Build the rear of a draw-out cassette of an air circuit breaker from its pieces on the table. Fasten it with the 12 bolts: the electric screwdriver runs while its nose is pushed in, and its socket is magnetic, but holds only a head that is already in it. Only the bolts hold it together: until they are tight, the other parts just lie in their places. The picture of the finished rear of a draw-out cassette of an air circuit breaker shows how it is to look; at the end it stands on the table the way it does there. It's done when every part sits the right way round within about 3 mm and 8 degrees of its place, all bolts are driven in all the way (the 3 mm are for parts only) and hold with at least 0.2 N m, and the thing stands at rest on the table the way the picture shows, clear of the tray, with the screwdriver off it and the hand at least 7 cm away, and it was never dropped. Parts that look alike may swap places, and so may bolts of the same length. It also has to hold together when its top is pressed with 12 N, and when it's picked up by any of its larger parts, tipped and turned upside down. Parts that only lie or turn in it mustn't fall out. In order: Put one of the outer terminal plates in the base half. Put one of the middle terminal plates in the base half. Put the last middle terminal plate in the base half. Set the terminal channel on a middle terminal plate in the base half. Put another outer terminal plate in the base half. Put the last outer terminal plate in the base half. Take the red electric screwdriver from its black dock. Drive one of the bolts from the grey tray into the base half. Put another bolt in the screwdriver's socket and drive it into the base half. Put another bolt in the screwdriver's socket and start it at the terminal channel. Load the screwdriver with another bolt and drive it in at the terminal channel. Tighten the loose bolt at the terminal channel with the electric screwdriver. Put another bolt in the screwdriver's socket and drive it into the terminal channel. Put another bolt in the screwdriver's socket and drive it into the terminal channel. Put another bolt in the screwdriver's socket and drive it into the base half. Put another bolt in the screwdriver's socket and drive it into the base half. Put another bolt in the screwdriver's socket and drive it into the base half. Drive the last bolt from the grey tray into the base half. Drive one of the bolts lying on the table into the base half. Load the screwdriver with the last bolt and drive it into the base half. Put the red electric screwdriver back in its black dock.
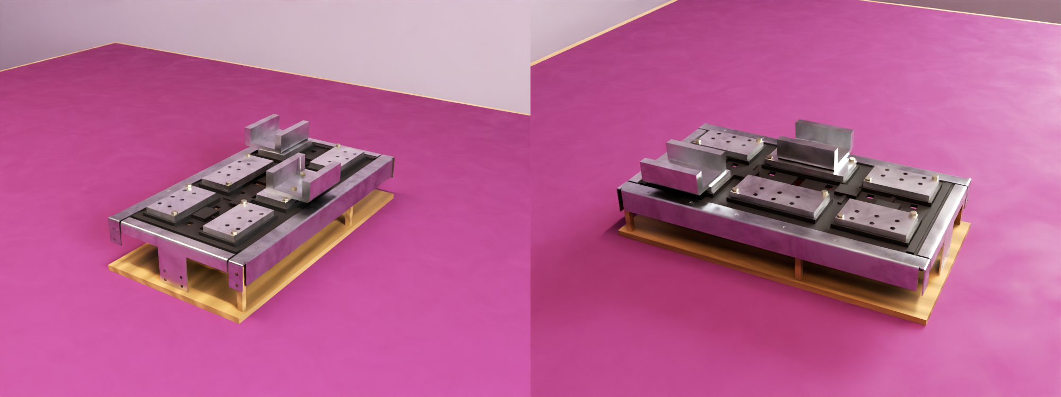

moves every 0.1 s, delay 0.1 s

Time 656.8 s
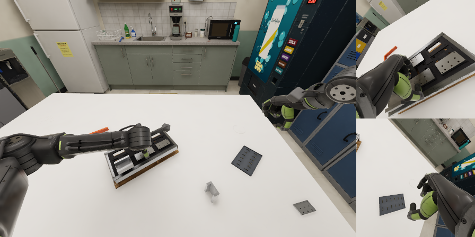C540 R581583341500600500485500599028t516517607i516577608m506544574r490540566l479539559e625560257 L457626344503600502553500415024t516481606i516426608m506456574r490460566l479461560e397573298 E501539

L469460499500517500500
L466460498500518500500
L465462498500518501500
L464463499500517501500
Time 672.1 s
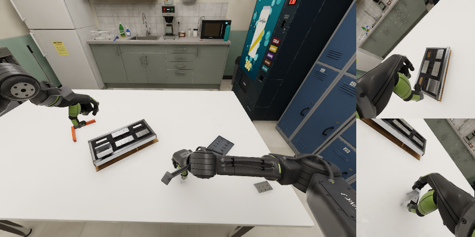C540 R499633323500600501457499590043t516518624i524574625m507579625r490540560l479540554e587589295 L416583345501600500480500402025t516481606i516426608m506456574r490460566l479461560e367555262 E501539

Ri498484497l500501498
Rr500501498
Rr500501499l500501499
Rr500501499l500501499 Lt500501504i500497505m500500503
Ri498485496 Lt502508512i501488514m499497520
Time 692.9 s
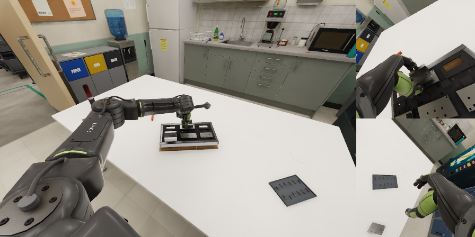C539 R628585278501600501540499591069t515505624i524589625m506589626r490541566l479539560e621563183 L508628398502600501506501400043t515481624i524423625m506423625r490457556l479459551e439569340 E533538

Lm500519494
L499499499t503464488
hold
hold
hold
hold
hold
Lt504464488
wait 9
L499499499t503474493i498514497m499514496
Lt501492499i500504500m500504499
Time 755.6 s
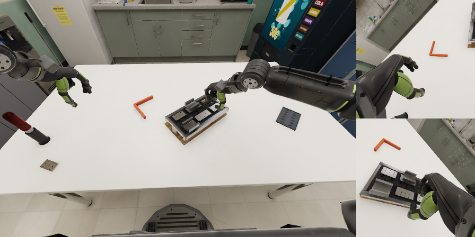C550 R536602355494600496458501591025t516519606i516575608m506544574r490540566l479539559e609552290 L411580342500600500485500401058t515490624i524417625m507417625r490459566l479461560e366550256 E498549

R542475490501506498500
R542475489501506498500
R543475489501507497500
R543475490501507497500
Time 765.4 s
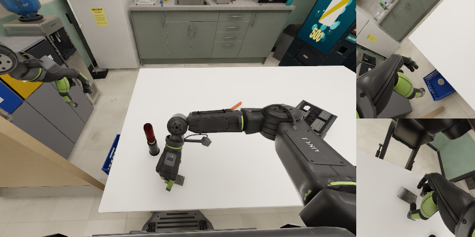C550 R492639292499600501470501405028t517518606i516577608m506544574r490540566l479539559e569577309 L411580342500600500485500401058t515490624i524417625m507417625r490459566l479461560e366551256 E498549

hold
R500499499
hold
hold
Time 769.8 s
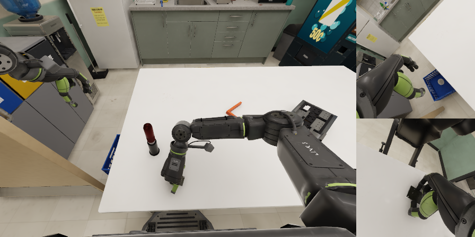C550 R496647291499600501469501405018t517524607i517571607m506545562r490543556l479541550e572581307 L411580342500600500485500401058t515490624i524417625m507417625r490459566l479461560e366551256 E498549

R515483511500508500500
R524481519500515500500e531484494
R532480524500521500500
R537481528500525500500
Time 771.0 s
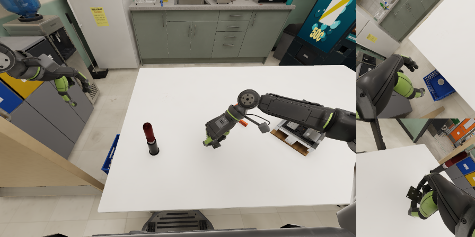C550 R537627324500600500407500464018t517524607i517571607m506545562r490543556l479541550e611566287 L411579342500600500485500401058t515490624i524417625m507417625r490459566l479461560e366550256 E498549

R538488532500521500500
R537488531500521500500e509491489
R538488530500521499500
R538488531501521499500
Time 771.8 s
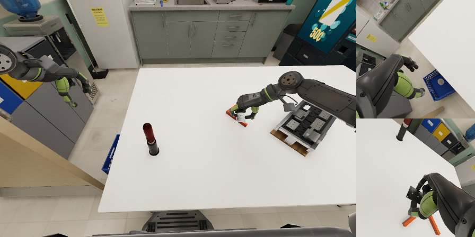C550 R570619351500600499404500528018t517524607i518570607m506545562r490543556l479541550e618562278 L411580342500600499485500401058t515490624i524417625m507417625r490459566l479461560e365550256 E498549

R538489532501525499500e499493503
R538489531500526499500
R537488530500527499500
R533489526501524499500
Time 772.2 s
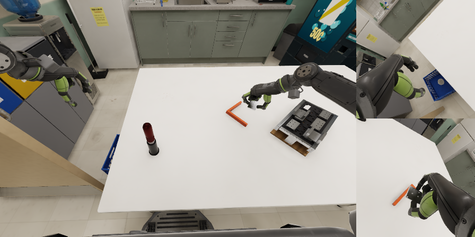C550 R587614365500600499421500562018t517524607i518570607m506545562r490543556l479541550e617559279 L411579342500600500485500401058t515490624i524417625m507417625r490459566l479461560e365550256 E498549

R527491521501518499500
R517493513501511500500
R509496507500506500500
R504498502500503499500t501515494
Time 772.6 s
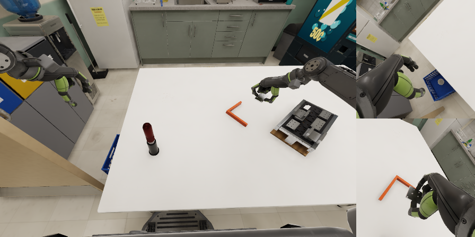C550 R597611373500600500437500578018t517524607i518570607m506545562r490543556l479541550e616558281 L411579342500600500485500401058t515490624i524417625m507417625r490459566l479461560e365550256 E498549

R501498500
hold
hold
hold
Ri501486494
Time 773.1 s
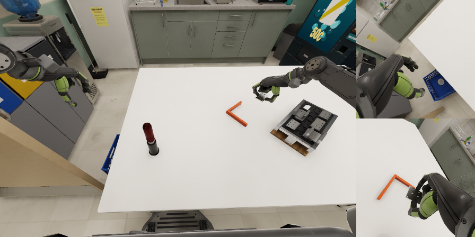C550 R598611374500600500439501579018t517524607i518570607m506545562r490543556l479541550e615558282 L411579342500600500485500401058t515490624i524417625m507417625r490459566l479461560e365550256 E498549

hold
B500498500
B500491500
B500481500
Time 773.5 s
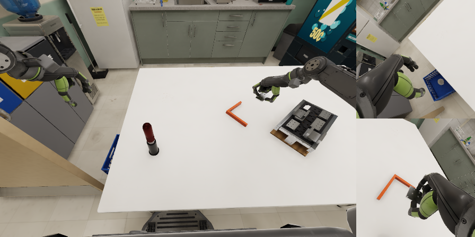C550 R598611374501600500439501579018t517524607i517570607m506545562r490543556l479541550e616558282 L411580342500600500485500401058t515490624i524417625m507417625r490459566l479461560e366550256 E498549

B500470500
B500460500
B499451500
B499445500
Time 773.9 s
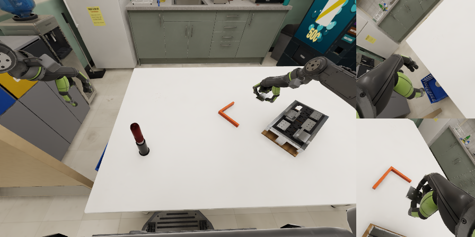C550 R599611374501600500439501579018t517524607i517570607m506545562r490543556l479541550e614558282 L411580342501600500485500401058t515490624i524417625m507417625r490459566l479461560e364550257 E498549

B499441500
B500439499
B500438499
B500440500
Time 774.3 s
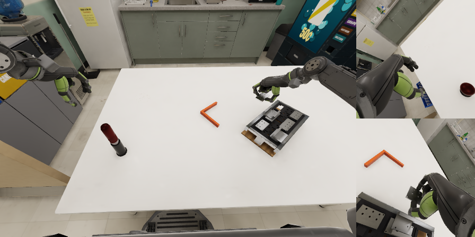C550 R598611374501600500439501579018t517524607i517570607m506545562r490543556l479541550e612558282 L411579342500600500485500401058t515490624i524417625m507417625r490459566l479461560e362550256 E498549

B499443500
B499448500
B500455500
B500464500
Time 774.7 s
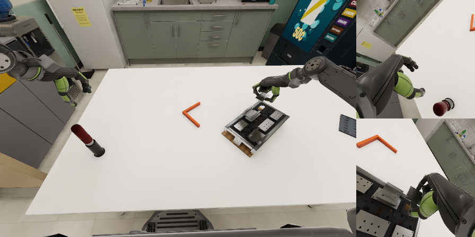C550 R598611374500600500439500579018t517524607i517570607m506545562r490543556l479541550e612558282 L410579342500600500485500401058t515490624i524417625m507417625r490459566l479461560e362550256 E498549

B500474500
B500484500
hold
hold
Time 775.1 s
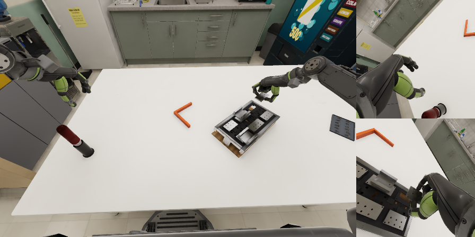C550 R597611374500600500439501579018t517524607i517570607m506545562r490543556l479541550e614557282 L410579342500600499485499401058t515490624i524417625m507417625r490459566l479461560e364550256 E498549

hold
hold
hold
hold
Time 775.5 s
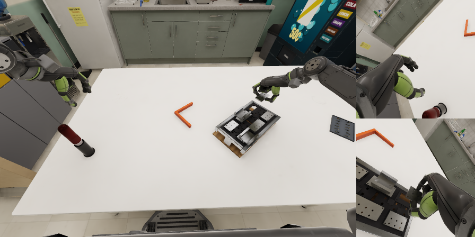C550 R598611374501600500439501579018t517524607i517570607m506545562r490543556l479541550e616558282 L411580342500600500485500401058t515490624i524417625m507417625r490459566l479461560e366550256 E498549

hold
hold
hold
hold
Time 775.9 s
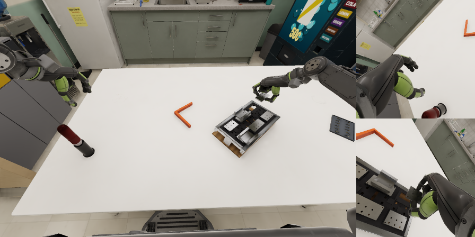C550 R598611374501600500439501579018t517524607i517570607m506545562r490543556l479541550e615558282 L411579342500600500485500401058t515490624i524417625m507417625r490459566l479461560e365550256 E498549

hold
E496499
E477494
E446486
Rt500515493 E413477
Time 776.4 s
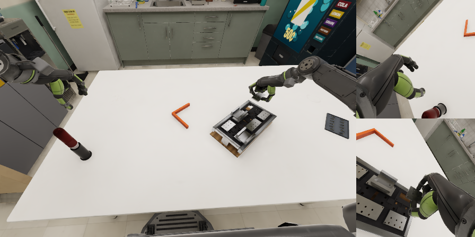C549 R591611378501600500435501576018t517524607i517570607m506545562r490543556l479541550e613558287 L405580337500600500490500401058t515490624i524417625m507417625r490459566l479461560e364551250 E495549

E390471
E384469
E398473
Rt501515494 E428481
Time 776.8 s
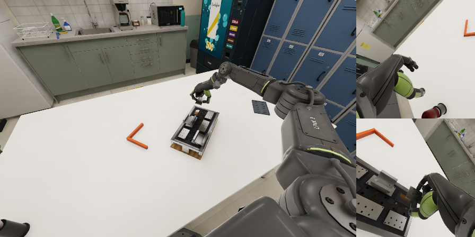C542 R517614404501600500409501541018t516524607i517571608m506545562r490543556l479541550e576560331 L368582286500600500534500406058t515490624i524417625m507417625r490459566l479461560e369553189 E470542

hold
hold
hold
hold
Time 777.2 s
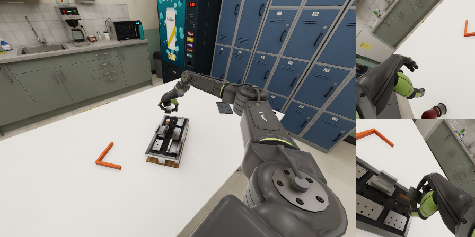C540 R484615404501600500403501523018t516524607i517571608m506545562r490543556l479541550e556561344 L359583261501600500551500414058t515490624i524417625m507417625r490459566l479461560e378554166 E459539

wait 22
R500500499
R500502499
R499510498
R498519498
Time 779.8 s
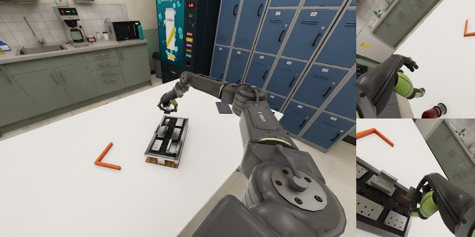C540 R483616404501600500403501523018t516524607i517571608m506545562r490543556l479541550e555562344 L359583260501600500551500414058t515490624i524417625m507417625r490459566l479461560e378554166 E459539

R498527498
R499531499
R500527499
R500517498
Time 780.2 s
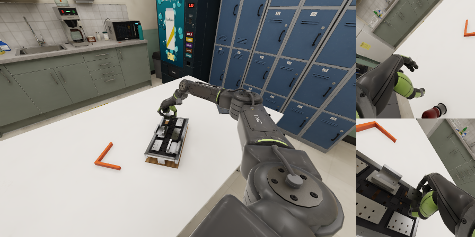C540 R482627404501600500403501523018t516524607i517571608m506545562r490543556l479541550e554567344 L359583260501600500551500414058t515490624i524417625m507417625r490459566l479461560e378554166 E459539

R500507498
R500502499
hold
hold
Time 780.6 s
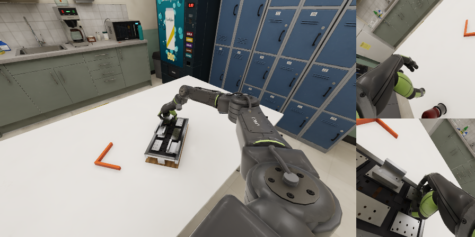C540 R482632403501600500403501523018t516524607i517571608m506545562r490543556l479541550e553569344 L359583260500600500551500414058t515490624i524417625m507417625r490459566l479461560e378554166 E459539

hold
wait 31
R500501499497500501500
R500504499493501502500
R500504500493501502500
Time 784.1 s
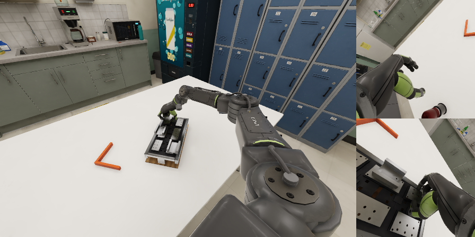C539 R482633404500600498403500523018t516524607i517571608m506545562r490543556l479541550e552570344 L359583260500600500551500414058t515490624i524417625m507417625r490459566l479461560e378554166 E459539

hold
hold
hold
hold
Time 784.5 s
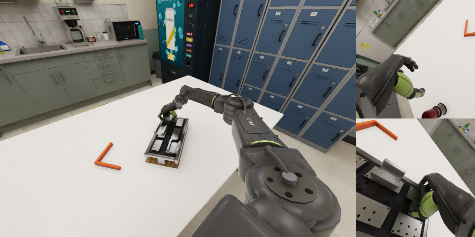C540 R482634403498600492403500523018t516524607i517571608m506545562r490543556l479541550e549571344 L359583260501600500551500414058t515490624i524417625m507417625r490459566l479461560e378554165 E459539

hold
R500498499
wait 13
Rt501513495i502487495
R501499499i502488495
R501500499t501512495
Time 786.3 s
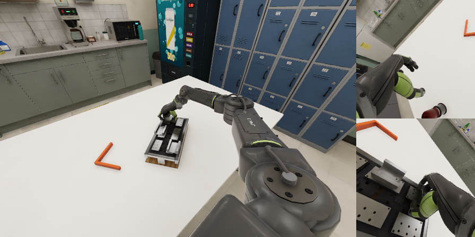C540 R482634403498600492403500523018t516524607i517571608m506545562r490543556l479541550e549571344 L359583260501600500551500414058t515490624i524417625m507417625r490459566l479461560e378554166 E459539

R500500500499500500500t501511496i502489496
R500500500
R499500499
R500500499i502490496
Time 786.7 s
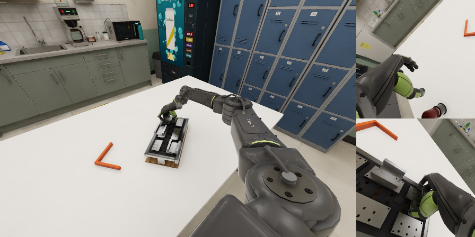C540 R482635403498600491403501523018t517524607i517570608m506545562r490543556l479541550e548571344 L359583260501600500551500414058t515490624i524417625m507417625r490459566l479461560e378554166 E459539

Rt501510496
hold
Ri501490496
Rt500510496
hold
